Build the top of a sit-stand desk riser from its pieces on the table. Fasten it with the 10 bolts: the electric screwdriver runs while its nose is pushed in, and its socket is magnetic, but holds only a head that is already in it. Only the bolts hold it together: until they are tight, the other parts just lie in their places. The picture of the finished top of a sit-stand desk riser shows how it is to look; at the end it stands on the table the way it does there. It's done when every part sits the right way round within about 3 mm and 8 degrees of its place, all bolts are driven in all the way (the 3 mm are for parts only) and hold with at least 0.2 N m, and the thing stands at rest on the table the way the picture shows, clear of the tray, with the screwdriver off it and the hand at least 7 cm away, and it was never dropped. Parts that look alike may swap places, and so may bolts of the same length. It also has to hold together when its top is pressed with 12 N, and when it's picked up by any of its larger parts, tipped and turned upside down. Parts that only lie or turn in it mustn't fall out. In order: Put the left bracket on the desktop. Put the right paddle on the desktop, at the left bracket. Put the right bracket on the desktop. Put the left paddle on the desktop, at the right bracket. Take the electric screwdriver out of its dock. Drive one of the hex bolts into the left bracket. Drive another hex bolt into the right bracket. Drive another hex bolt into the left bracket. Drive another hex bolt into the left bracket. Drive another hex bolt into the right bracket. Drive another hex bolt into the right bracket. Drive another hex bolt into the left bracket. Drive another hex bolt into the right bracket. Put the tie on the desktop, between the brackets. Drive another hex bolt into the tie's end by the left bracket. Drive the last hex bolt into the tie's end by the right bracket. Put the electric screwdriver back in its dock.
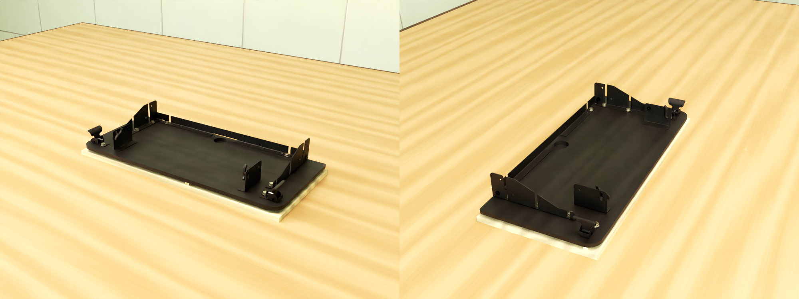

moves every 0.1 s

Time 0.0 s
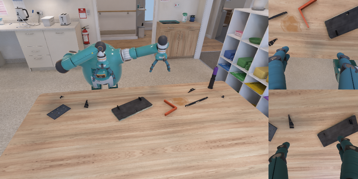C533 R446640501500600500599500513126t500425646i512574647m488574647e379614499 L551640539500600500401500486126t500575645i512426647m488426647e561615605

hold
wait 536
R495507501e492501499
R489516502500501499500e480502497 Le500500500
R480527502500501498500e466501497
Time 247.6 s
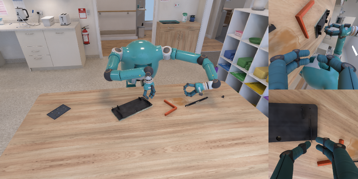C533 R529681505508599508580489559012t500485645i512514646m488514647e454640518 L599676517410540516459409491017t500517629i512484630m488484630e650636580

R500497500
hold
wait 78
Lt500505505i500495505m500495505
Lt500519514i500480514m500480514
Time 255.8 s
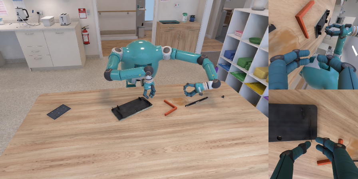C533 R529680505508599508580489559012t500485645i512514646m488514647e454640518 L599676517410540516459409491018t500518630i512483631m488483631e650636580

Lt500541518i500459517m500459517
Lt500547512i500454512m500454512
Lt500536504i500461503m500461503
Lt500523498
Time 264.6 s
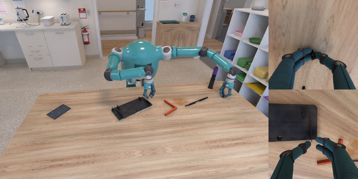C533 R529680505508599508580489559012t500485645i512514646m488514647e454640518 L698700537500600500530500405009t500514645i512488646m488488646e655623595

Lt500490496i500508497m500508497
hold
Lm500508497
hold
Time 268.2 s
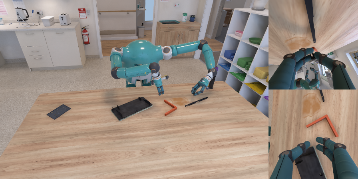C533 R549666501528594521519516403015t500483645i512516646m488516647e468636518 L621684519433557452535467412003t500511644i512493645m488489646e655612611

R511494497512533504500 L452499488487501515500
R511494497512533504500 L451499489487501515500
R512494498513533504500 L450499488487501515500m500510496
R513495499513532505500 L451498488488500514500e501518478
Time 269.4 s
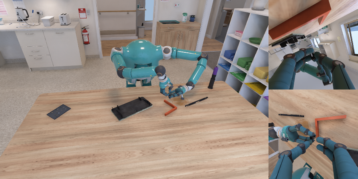C533 R564668501537589527428545448017t500482645i512516646m488516647e479636520 L572681506419506442550455426003t500511645i512493645m488489646e654634590

R500502500 L499500500
hold
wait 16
Li500503499
hold
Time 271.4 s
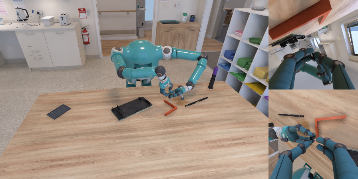C533 R564668501537589526428546448017t500482645i512516646m488516647e479636520 L572681506419506442550455426003t500511645i512493645m488489646e654634590

hold
hold
hold
Lm500509497
hold
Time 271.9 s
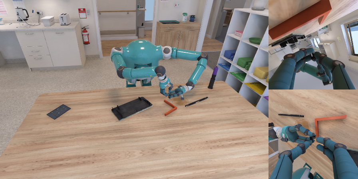C533 R564668501537589526428546448017t500482645i512516646m488516647e479636520 L572681506419506442550455426003t500511645i512493645m488489646e654634590

Lt500494497
hold
Lt500494498i500502499
hold
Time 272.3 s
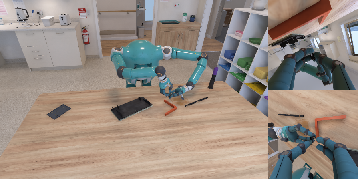C533 R564668501537589526428546448017t500482645i512516646m488516647e479636520 L572681506419506442550455426003t500511645i512493645m488489646e654634590

Li500503499m500510496
Lt500493497
Lm500509496
Lt500494498i500502499m500508497
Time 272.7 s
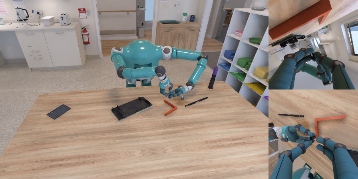C533 R564668501537589526428546448017t500482645i512516646m488516647e479636520 L572681506419506442550455426003t500511645i512493645m488489646e654634590

Lt500495498m500507497
Li500501500
Lt500496499m500507498
hold
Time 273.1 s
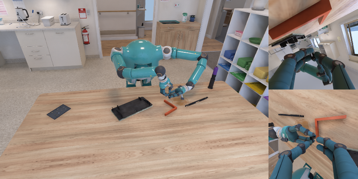C533 R564668501537589526428546448017t500482645i512516646m488516647e479636520 L572681506419506442550455426003t500511645i512493646m488489646e654634590

Li500501500
Lt500497499i500499500m500506498
Lt500498499m500505498
Lt500499499i500498500m500504498
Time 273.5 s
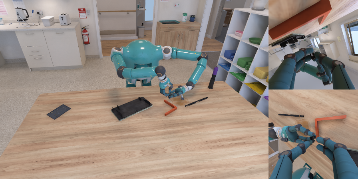C533 R564668501537589526428546448017t500482645i512516646m488516647e479636520 L572681506419506442550455426004t500512646i512492646m488489647e654634590

R501501500501500500500 Lm500503499
R502504500502499499500
R504507501503498499500 Lt500496499i500501500m500504499
R504509502505497499500 Lt500493498i500504499m500506498
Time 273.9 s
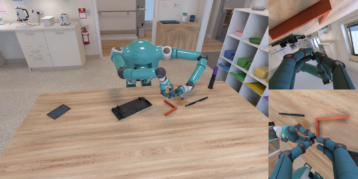C533 R565670502537588530429548448017t500482645i512516646m488516647e480637520 L572681506419506442550455426005t500512645i512491646m488489647e654634590

R505509502505497499500 Lt500493497m500507497
R505510503504497499500 Lm500508497
R504509504503498500500 Lt500496498i500502499m500506498
R503507502 Lt500497499i500501499m500505498
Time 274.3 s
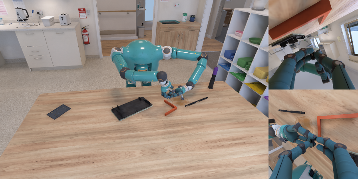C533 R567674503537585537432552449017t500482645i512516646m488516647e484639521 L572681506419506442550455426003t500511645i512492646m488489647e654634590

R502505502 Lt500498500
R502504502 Li500499500
Lt500497499i500500501
hold
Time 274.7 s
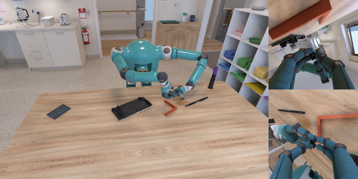C533 R568675503537585537432552448017t500482645i512516646m488516647e485640522 L572681506419506442550455426005t500512646i512492646m488489646e654634590

Rt500505500i500496500m500494500 Lt500497499m500504499
Lt500498499
Ri500496500 Lt500499499i500499499m500503499
Rt500505500i500495500m500494499 Li500499500
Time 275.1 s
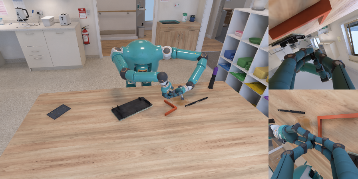C533 R568675503537585537432552448007t500487645i512513646m488511647e485640522 L572681506419506442550455426005t500512645i512492646m488489647e654634590

Rt500505500m500494499 Lt500499500m500503499
Ri500495500m500494500 Lt500498499
Rt500500501i500495500m500500499 Lt500495498i500502499m500505498
Rt500499500i500494500m500501500
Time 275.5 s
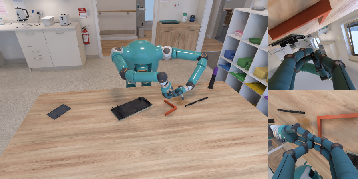C533 R568675503537586537431551448003t500489646i512510647m488508647e485640522 L572681506419506442550455426004t500512645i512492646m488489647e654634590

Rt500502499i500498499m500497499 Lt500496499
Rt500506498i500497498m500494499 Lt500496499
Rt500506497 Lt500495499i500502500m500507498
Rt500505498i500496498 Li500502499m500506498
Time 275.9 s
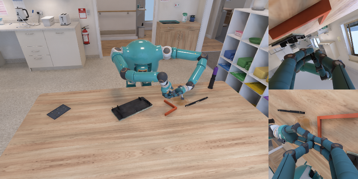C533 R568675503537586537431551448001t500491645i512510647m488508647e485640522 L572681506419506442550455426004t500512645i512493646m488489647e654634590

Ri500495498m500495498 Lt500496498m500505498
Lt500497499i500499500m500504499
Lt500498499m500503499
hold
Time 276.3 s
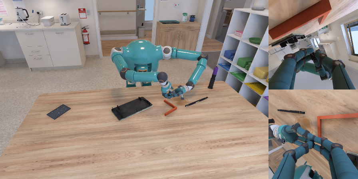C533 R568675503537586537431551448001t500491645i512510647m488507647e485640522 L572681506419506442550455426004t500512645i512492646m488489647e654634590

Lt500499499
Lt500499500m500501500
Lt500500501m500499500
Lt500501500i500498500m500498500
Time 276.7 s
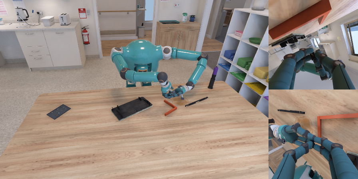C533 R568675503537586537431551448001t500491645i512510647m488507647e485640522 L572681506419506442550455426005t500513646i512492646m488488647e654634590

Lt500503500i500497500m500497500
Lt500505500i500495500m500496500
Lt500509500i500490501m500492500
Lt500510500i500491501m500491500
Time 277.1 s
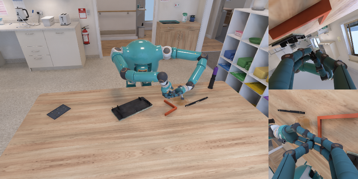C533 R568675503537585537432552448000t500491645i512510647m488507647e485640522 L572681506419506442550455426017t500518645i512486646m488483647e654634590

Lt500509500i500493501m500495500
Lt500504500
Lt500499500i500498500
L504500502m500501500
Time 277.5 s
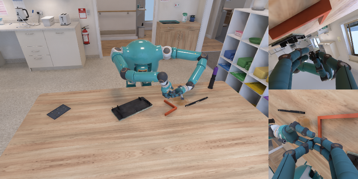C533 R568675504537585537432552448000t500491645i512509647m488507647e485640522 L572681506419506442550455426026t500523645i512481647m488479647e654634590

L508499505
L514499510
L518499514t500499500
Rm500495498 L519499513
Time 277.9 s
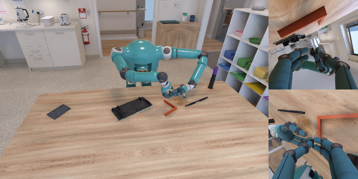C533 R568675503537585537432552448000t500491645i512509647m488507647e485640522 L578681511419506442550455426024t500521645i512480647m488480647e655631595

L515499511
L511500508
L508500505
Ri500497499 L504500503
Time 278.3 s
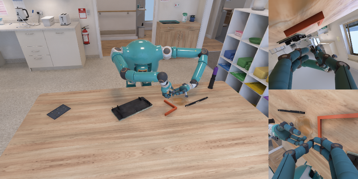C533 R568675503537585537432552448000t500491645i512509647m488507647e485640522 L582680514419506442550455426024t500521645i512480647m488480647e656628598

hold
L500500500
hold
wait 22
Rt500503499
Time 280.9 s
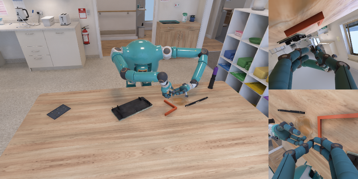C533 R568675503537585537432552448000t500491645i512509647m488507647e485640522 L583680514419506442550455426024t500521645i512480647m488480647e656628598

hold
hold
Rt500504499
hold
Rt500504498
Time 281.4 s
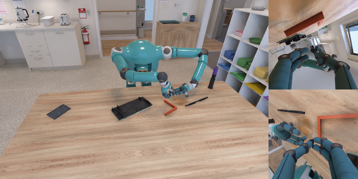C533 R568675503537585537432552448000t500491646i512509647m488506647e485640522 L583680514419506442550455426024t500521645i512480647m488480647e656628598

hold
hold
hold
hold
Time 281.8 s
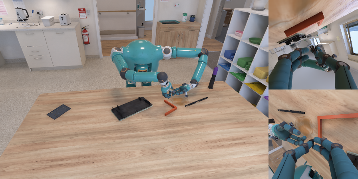C533 R568675503537585537432552448000t500491645i512509647m488506647e485640522 L583680514419506442550455426024t500521645i512480647m488480647e656628598

hold
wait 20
Rt500504499
hold
hold
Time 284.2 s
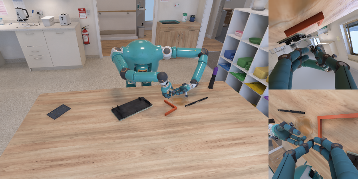C533 R568675503537585537432552448000t500491646i512509647m488506647e485640522 L583680514419506442550455426024t500521645i512480647m488480647e656628598

hold
hold
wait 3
R499500500
R492498505499499502500
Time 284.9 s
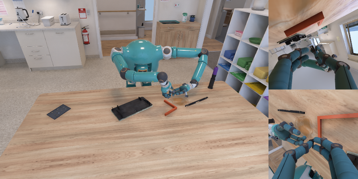C533 R567675504536586537431551448000t500491646i512509647m488506647e484640522 L583680514419506442550455426024t500521645i512480647m488480647e656628598

R483496511497499505500
R473497518493499510500e474495492
R466499523490499515500
R464500524488499518500
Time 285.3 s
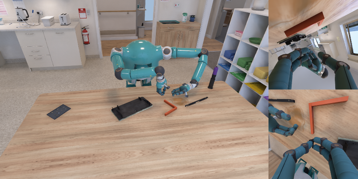C533 R554674512521594526425532442000t500491646i512509647m488506647e475638519 L583680514419506442550455426024t500521645i512480647m488480647e656628598

R466500523488498518500
R469501521488498519500e492478498
R471501520487499519500e496467499
R471501520487498519500e499462500
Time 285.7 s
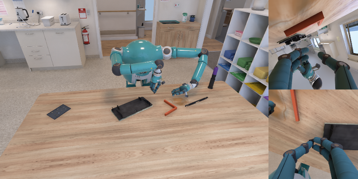C533 R540675520494600507422499437000t500491646i512509647m488506647e470629518 L583680514419506442550455426024t500521645i512480647m488480647e656628598

R470502520488498518500t500504498e502462503 Le500499499
R469503520488499518500e506462505
R470503522488499518500e511460508 Le500498499
R467514524488499518500e515467510
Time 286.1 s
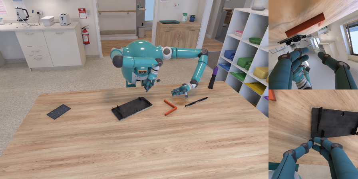C533 R526677529468594488428467439000t500491646i512509647m488506647e472613520 L583680514419506442550455426024t500521645i512480647m488480647e656628598

R468516522488498516500e520464513
R475527516492499513500e522481510
R489526507495500507500
R496526503499500503500 L500502500500500500500
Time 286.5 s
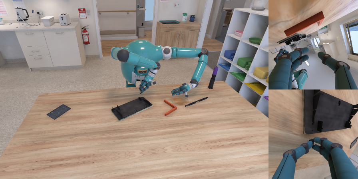C533 R517688534454586477435450443000t500491645i512509647m488506647e481604524 L582680514419506442550455426024t500521645i512480647m488480647e656628598

R499518500
R500509500
hold
R501500500
hold
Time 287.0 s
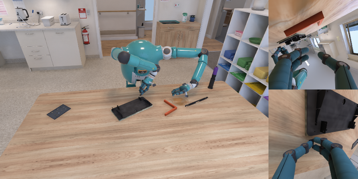C533 R517691534454586477435450443000t500491645i512509647m488506647e482608523 L583680514419506442550454426024t500521645i512480647m488480647e656628598

hold
hold
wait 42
R501501497500499501500e503497502
R502501493
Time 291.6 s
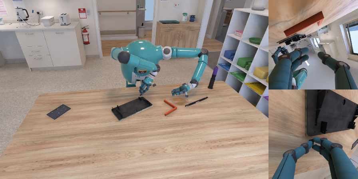C533 R517691534454586477436450442000t500491645i512509647m488506647e482607523 L583680514419506442550454426024t500521645i512480647m488480647e656628598

R504501490499498502500
R505500487498497503500
R504503489499496503500
R503505492500497502500
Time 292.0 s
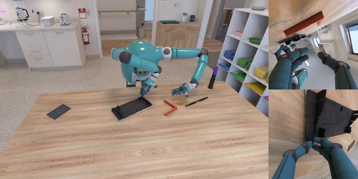C533 R519692529451584474440447441000t500491645i512509647m488506647e485608524 L583680514419506442550454426024t500521645i512480647m488480647e656628599

R501505496
R500504498
R500502500499500500500
hold
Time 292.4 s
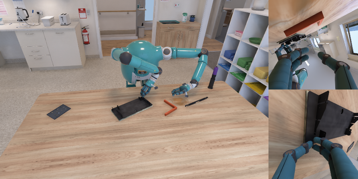C533 R519693528451583474441446440000t500491645i512509647m488506647e485609524 L583680514419506442550454426024t500521645i512480647m488480647e656628599

hold
hold
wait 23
R500501500
R500502500
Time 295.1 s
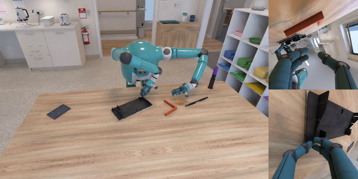C533 R519694528451583473441446440000t500491645i512509647m488506647e486609524 L583680514419506442550454426024t500521645i512480647m488480647e656628599

R500503500
hold
R500502500
R500502500
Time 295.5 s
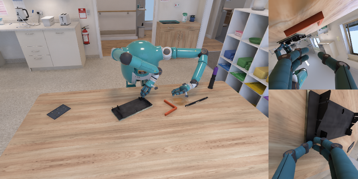C533 R519695528451583473441446440000t500491645i512509647m488506647e486610524 L583680514419506442550454426024t500521645i512480647m488480647e656628599

R500502500
R500500500
hold
hold
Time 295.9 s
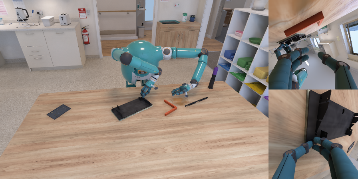C533 R519695528451583473441446440000t500491645i512509647m488506647e486610524 L583680514419506442550454426024t500521645i512480647m488480647e656628599

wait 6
Ri500498499
Rt500502500i500499500m500498499
Rt500499500i500501500m500501500
Rt500498500i500502500m500502500
Rt500497500i500503500m500503500
hold
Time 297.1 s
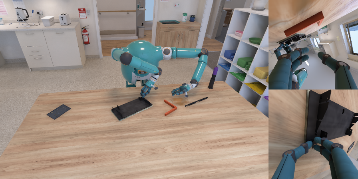C533 R519695528451583473441446440003t500489646i512511647m488508647e486610524 L583680514419506442550454426024t500521645i512480647m488480647e656628599

Ri500501500
hold
Ri500499500m500502500
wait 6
Rt500496500i500503500m500504500
hold
Rt500497500m500503500
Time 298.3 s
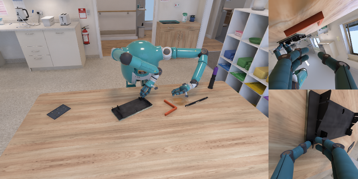C533 R519695528451583473441446440012t500485646i512514647m488514647e486610524 L583680514419506442550454426024t500521645i512480647m488480647e656628599

hold
R501497501
R502491501
R504484502
R505478503
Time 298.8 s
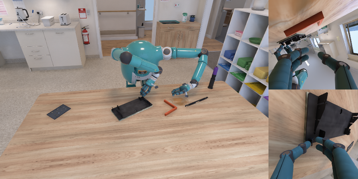C533 R520691529451583473441446440013t500485646i512514647m488514647e486608524 L583680514419506442550454426024t500521645i512480647m488480647e656628599

R505477503
R504481503
R503486502
R502491501e502489505
